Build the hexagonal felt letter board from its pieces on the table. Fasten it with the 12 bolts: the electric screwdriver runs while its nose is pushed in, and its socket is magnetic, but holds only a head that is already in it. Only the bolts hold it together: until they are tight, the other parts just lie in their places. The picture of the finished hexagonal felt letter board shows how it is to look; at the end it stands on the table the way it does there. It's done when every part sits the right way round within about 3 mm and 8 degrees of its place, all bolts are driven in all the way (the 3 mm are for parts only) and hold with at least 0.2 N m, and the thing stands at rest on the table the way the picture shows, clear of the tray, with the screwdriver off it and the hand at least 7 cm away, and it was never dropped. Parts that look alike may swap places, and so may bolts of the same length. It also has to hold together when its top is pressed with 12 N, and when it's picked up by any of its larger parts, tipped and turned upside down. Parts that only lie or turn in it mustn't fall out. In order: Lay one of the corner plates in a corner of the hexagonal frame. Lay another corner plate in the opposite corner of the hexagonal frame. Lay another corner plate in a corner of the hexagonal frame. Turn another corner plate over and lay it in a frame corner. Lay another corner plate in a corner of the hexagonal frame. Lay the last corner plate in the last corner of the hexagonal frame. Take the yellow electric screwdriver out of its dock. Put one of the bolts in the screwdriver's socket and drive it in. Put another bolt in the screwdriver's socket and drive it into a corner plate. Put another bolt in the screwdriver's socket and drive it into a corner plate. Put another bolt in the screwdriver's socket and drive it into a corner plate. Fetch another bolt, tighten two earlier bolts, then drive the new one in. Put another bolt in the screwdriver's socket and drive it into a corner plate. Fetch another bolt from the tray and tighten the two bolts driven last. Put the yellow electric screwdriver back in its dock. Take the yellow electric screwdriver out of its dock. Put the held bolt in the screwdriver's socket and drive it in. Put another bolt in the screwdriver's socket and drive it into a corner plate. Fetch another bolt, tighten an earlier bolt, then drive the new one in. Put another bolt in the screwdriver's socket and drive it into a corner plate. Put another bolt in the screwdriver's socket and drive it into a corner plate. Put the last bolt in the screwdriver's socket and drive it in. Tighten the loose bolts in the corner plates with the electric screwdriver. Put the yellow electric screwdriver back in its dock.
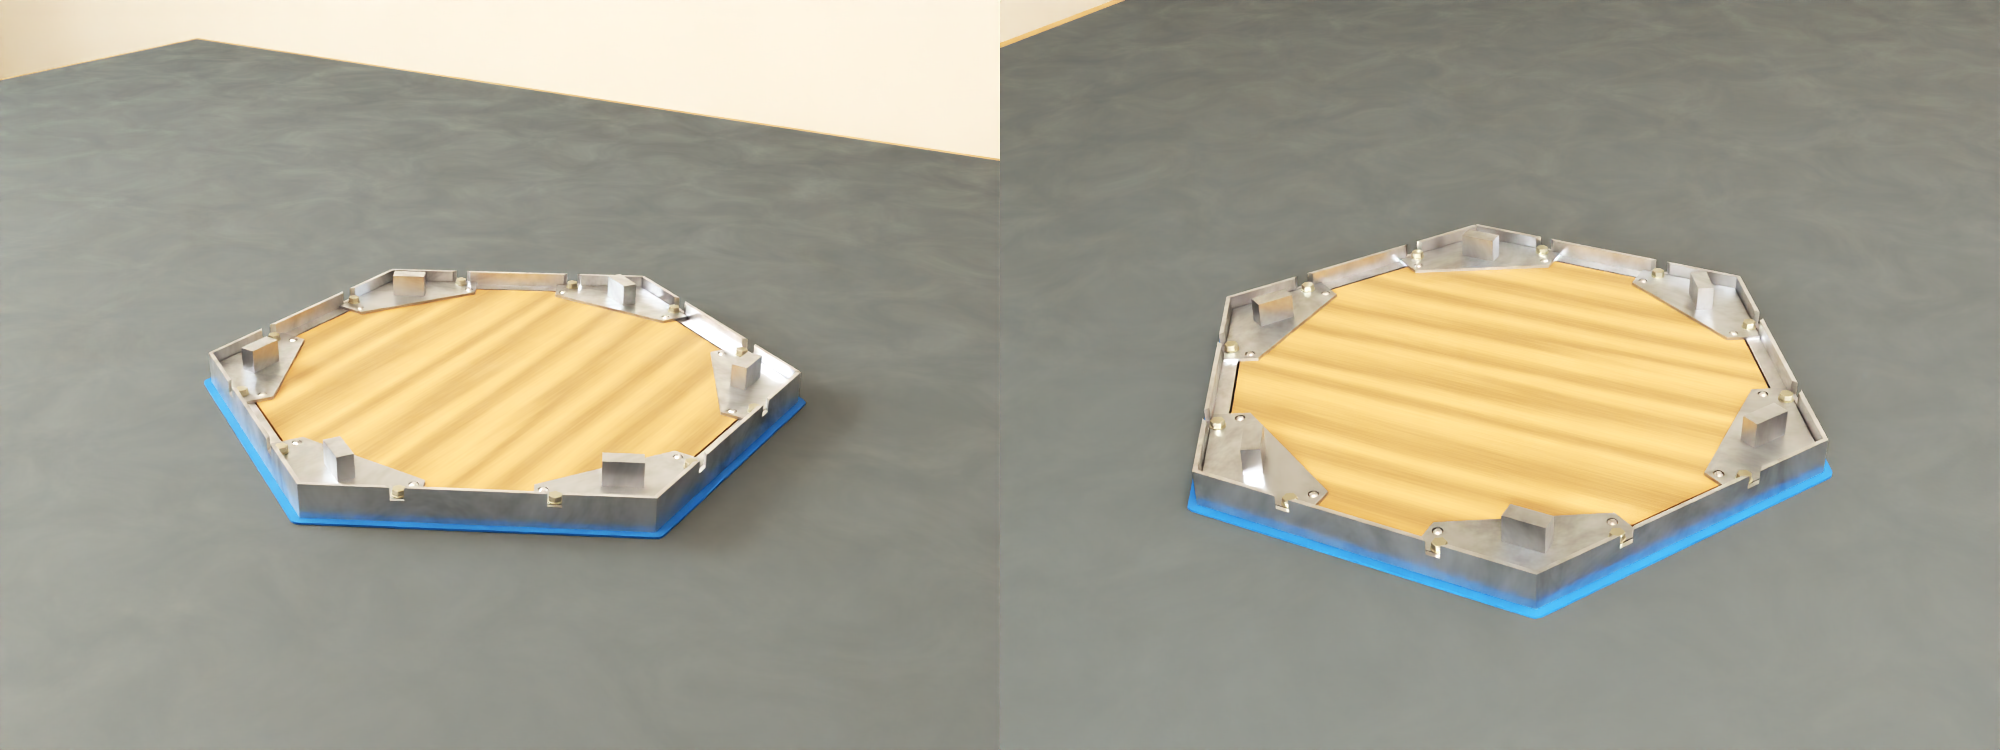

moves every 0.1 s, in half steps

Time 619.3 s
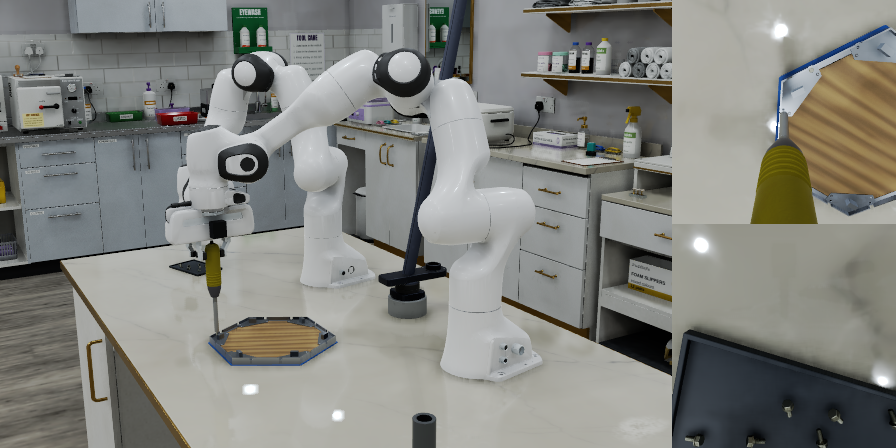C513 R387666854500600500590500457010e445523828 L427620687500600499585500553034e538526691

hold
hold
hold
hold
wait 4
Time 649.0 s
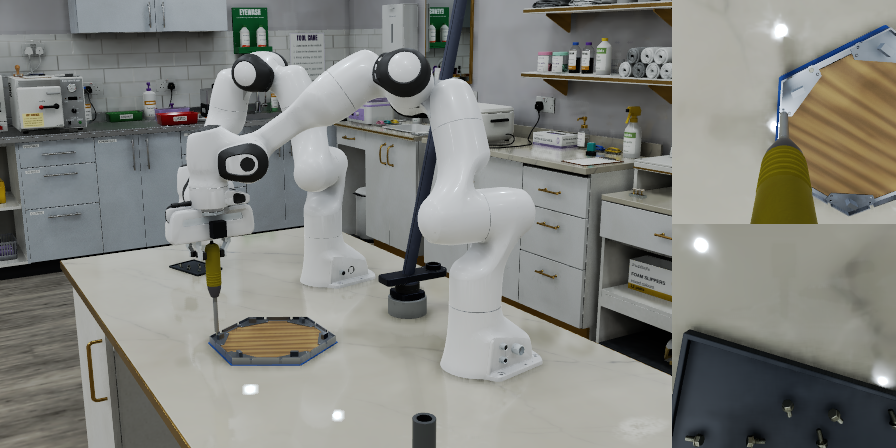C513 R387666854500600500590500457010e445523828 L427620687500600499585500553034e538526691

hold
hold
hold
hold
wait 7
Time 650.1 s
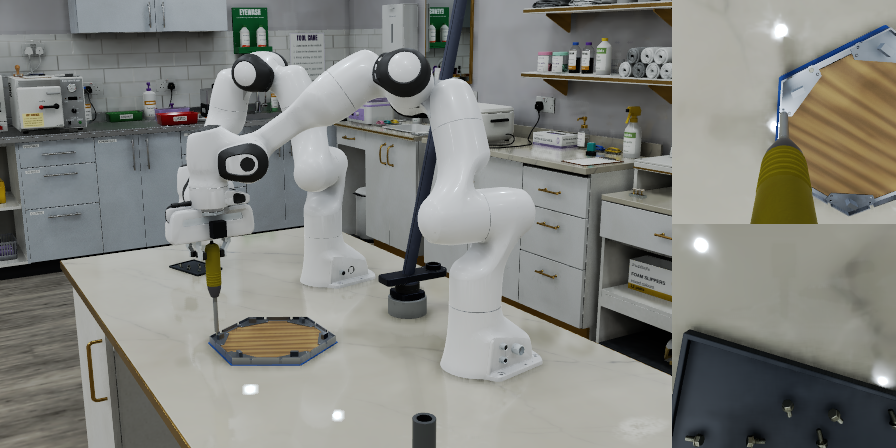C513 R387666854500600500590500457010e445523828 L427620687500600499585500553034e538526691

hold
hold
hold
hold
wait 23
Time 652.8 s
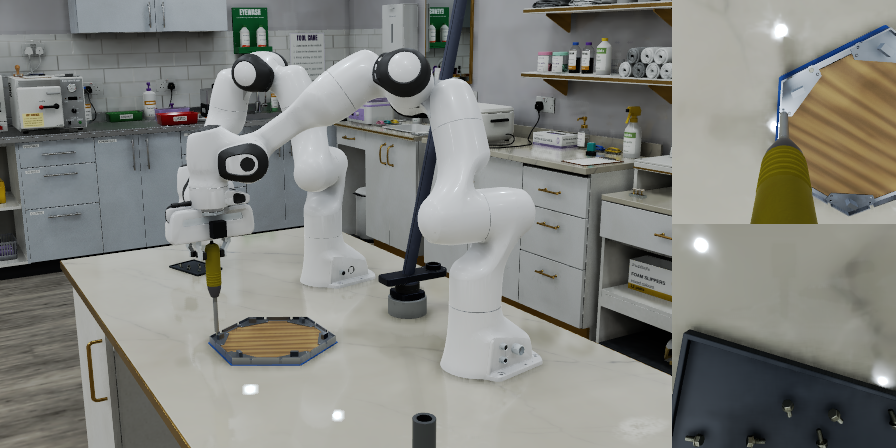C513 R387666854500600500590500457010e445523828 L427620687500600499585500553034e538526691

hold
hold
hold
hold
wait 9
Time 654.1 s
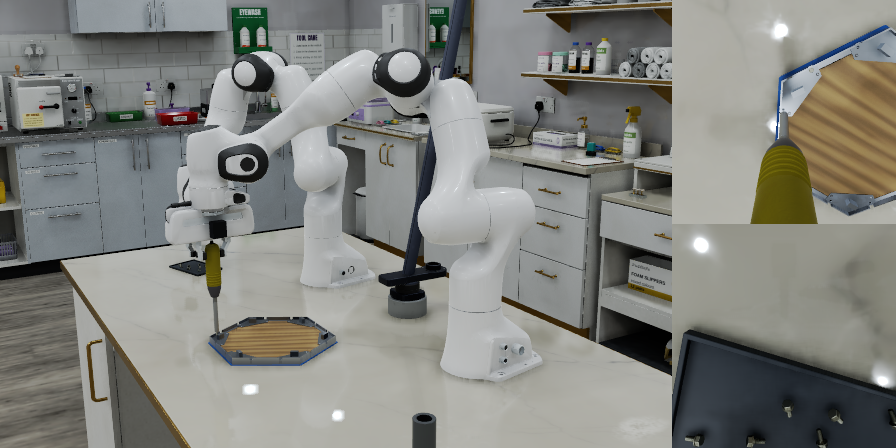C513 R387666854500600500590500457010e445523828 L427620687500600499585500553034e538526691

hold
hold
hold
hold
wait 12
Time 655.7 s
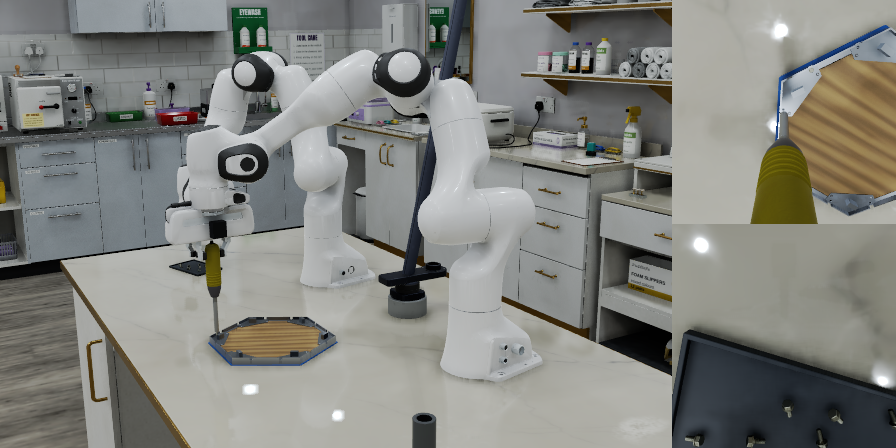C513 R387666854500600500590500457010e445523828 L427620687500600499585500553034e538526691

hold
hold
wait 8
R500504500 L499504497
R501508498 L500508496
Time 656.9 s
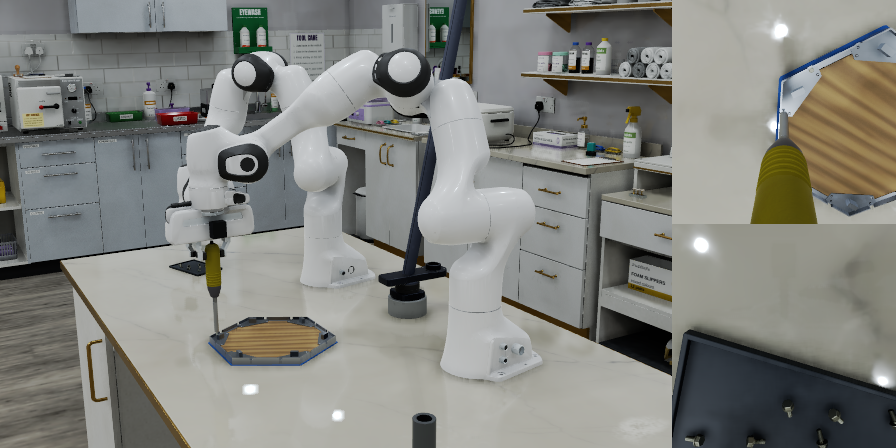C513 R387667854500600500590500457010e445523829 L427621687500600499585500553034e538526691

R502514496500498500500 L502514496
R502520496 L500514500
R504524497 L500514500
R503522499 L500510500
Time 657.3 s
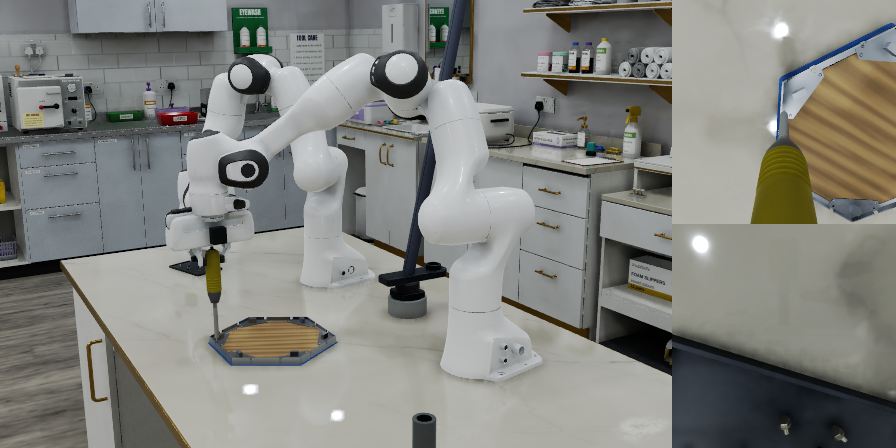C513 R387671853500600500591500458010e442525830 L427624686500600499585500553034e537527692

R501516498 L500506500
R500510500500498500500 L500502500
R500506500 L500500500
R500504500 L500502500
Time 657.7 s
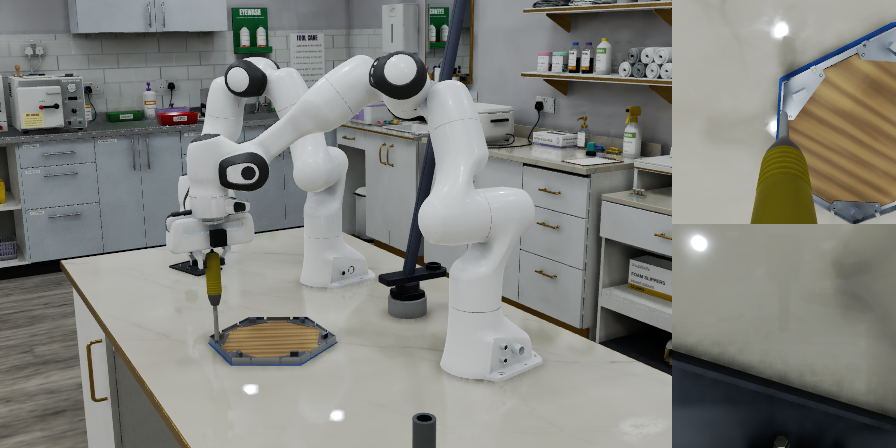C513 R388673853500600500591500459010e440527831 L427625686500600499585500553034e537527692

R500504500
L500500500
hold
L500500500
hold
L500502500
hold
L500504500
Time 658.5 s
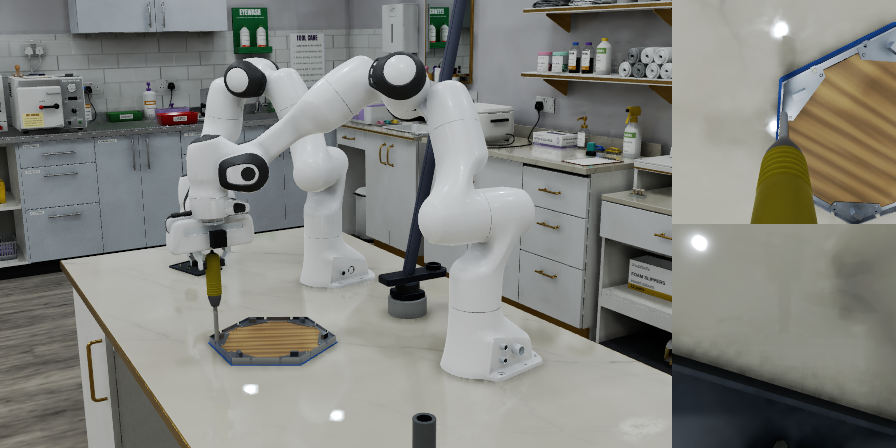C513 R388674853500600500591500459010e440527831 L427626686500600499585500553034e537528693

hold
hold
hold
hold
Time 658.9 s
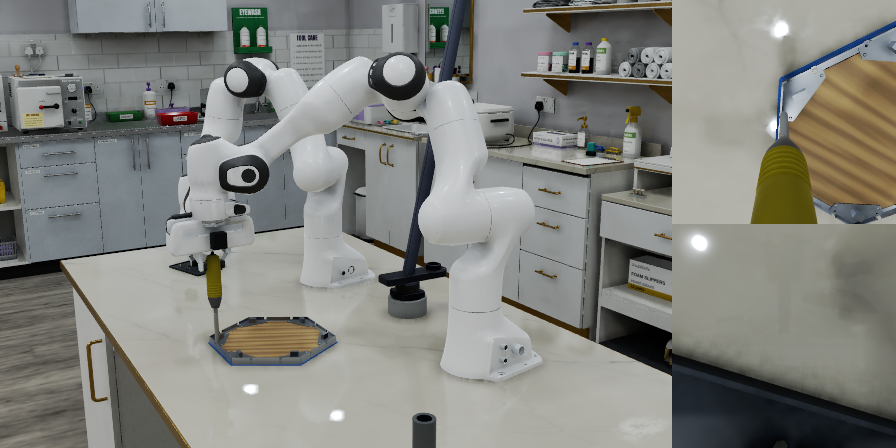C513 R388674853500600500591500459010e440527831 L427627686500600499585500553034e536528693

hold
hold
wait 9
R500500500500500500491 L500498500502500501500
hold
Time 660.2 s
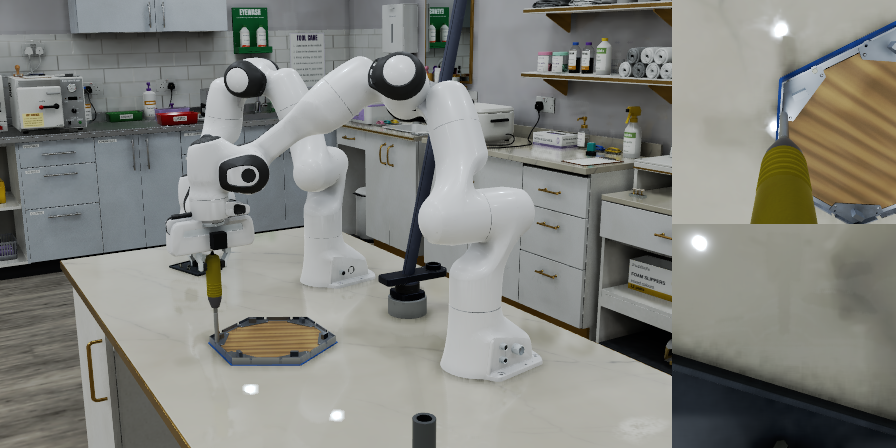C513 R388674853500600500591500459003e440527831 L427627686500600500585500553034e536528693

hold
hold
hold
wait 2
R500496500
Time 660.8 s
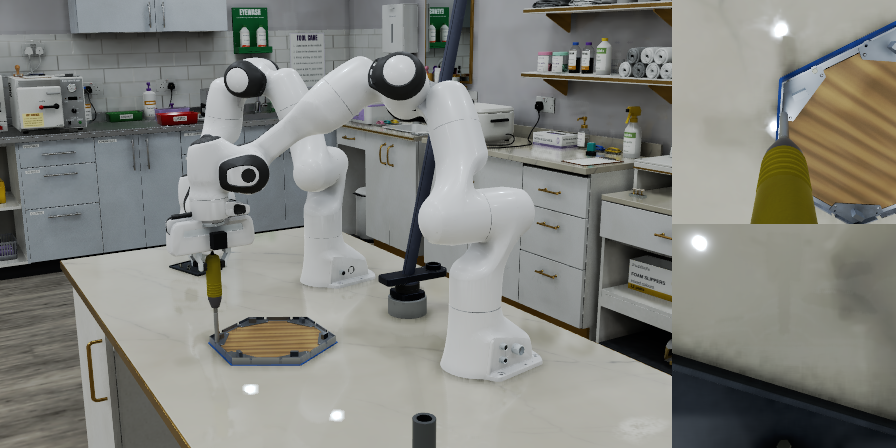C513 R388674853500600500591500459002e440527831 L427627686500600499585500553034e536528693

R500492500
R498488499
R500488500
R500488500
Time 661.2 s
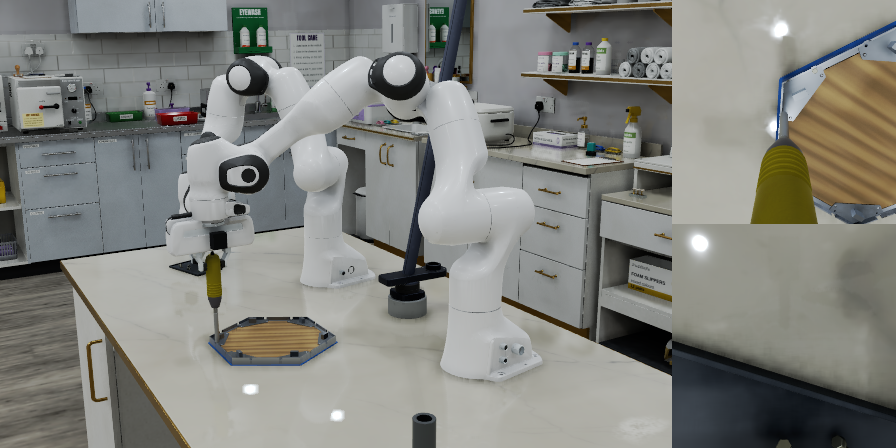C513 R388671853500600500591500459002e441526830 L427627686500600499585500553034e536528693

R500490500
hold
hold
hold
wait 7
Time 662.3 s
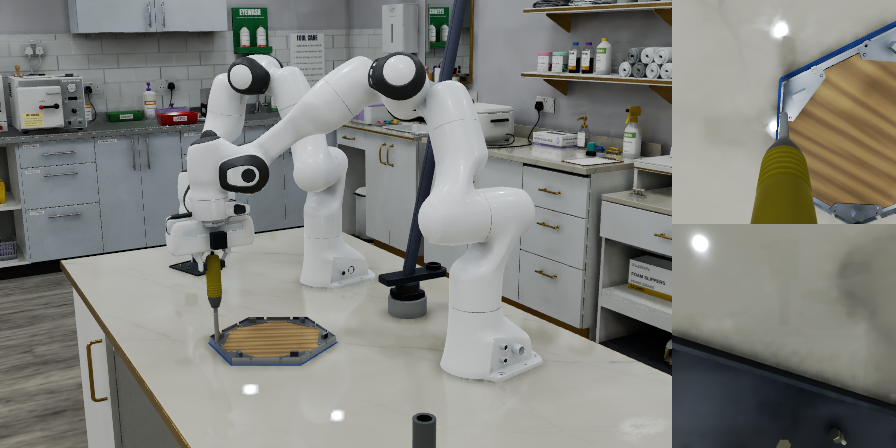C513 R387670853500600500591500459002e442525830 L427627686500600499585500553034e536528693

R500496500 L499500502
R500492500 L499504502
R504488493498506499500 L500508500
R507484481494512495500 L500510500
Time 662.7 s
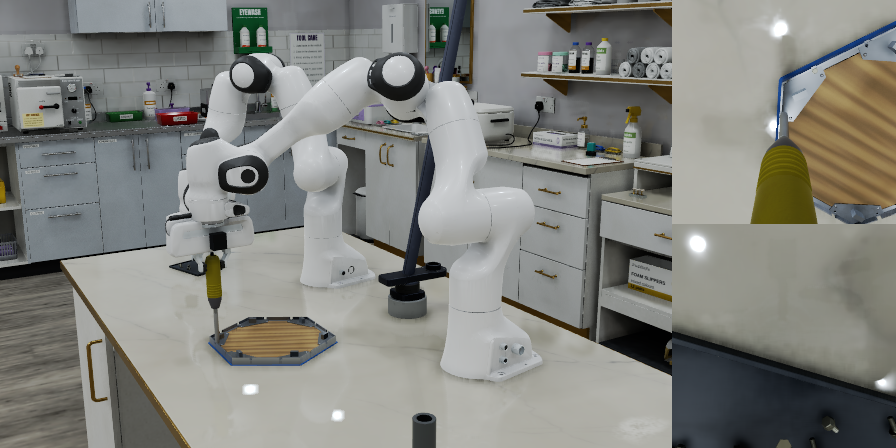C513 R388669852501600499590499456002e444524829 L427627686501600499585500553034e536528693

R512478463489520490500 L500512500
R516478445488530485500
R522482426485536481500
R527484411481542475500
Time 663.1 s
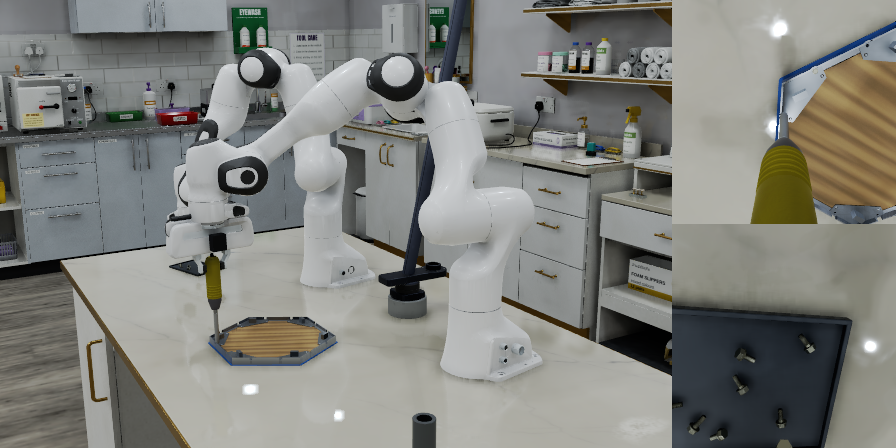C513 R392664839511599487576483437002e449520825 L427628686501600500585499553034e536529693

R531486402480544472500
R532488400483544471500
R532488400485544468500
R531486402486544466500 L502508501
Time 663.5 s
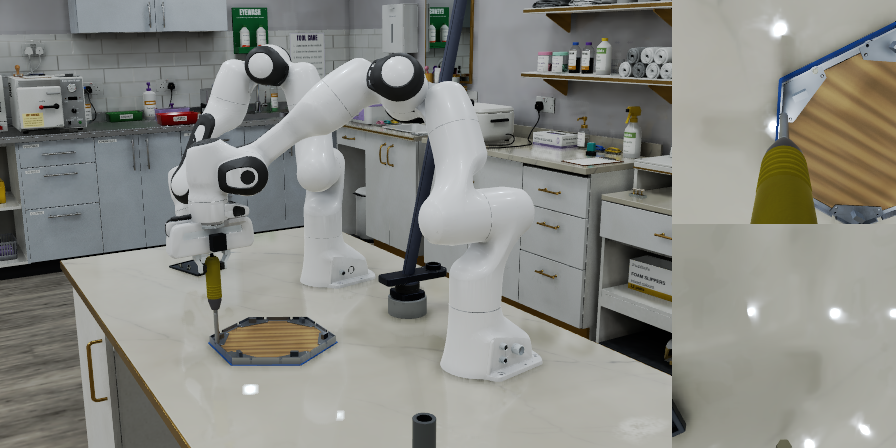C513 R399661817525592470543461419002e452518820 L427628686501600500585500553034e536529693

R530486401488542462500
R528484400488540461500
R527484402491538460500
R527486402491538460500
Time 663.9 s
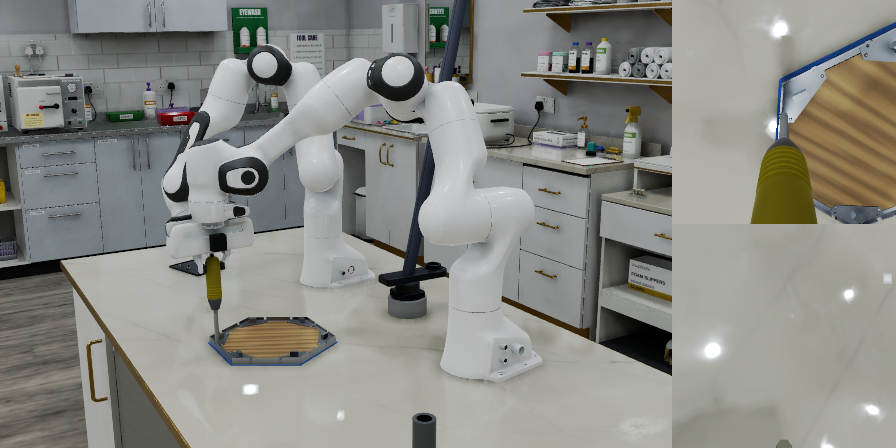C513 R405658796539580454504449414002e452518816 L427628686501600500585500553034e536528693

R529488403495536457500
R528486404496534455500 L502508501
R526484403497534453500
R526484403497532452500
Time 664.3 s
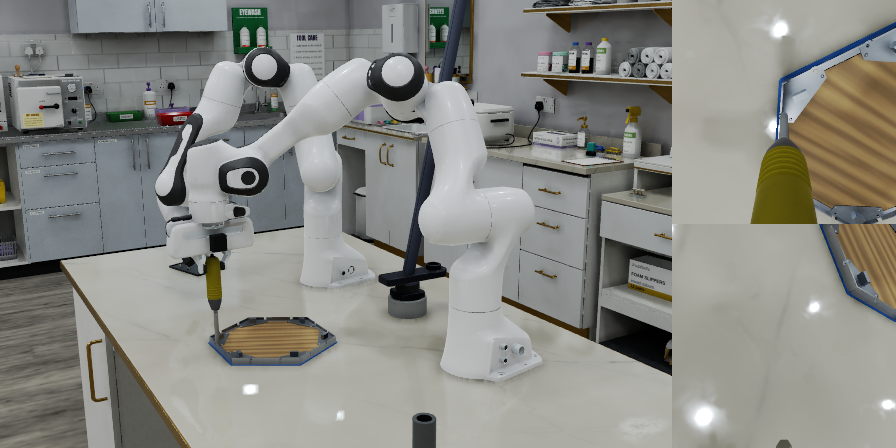C513 R412655775550564441464454419002e449519813 L427628686501600500585500553034e536528693

R529486403497528452500e472516493 L501508503
R529486403498526450500
R531486402499526448500 L502510501
R534486401502522447500
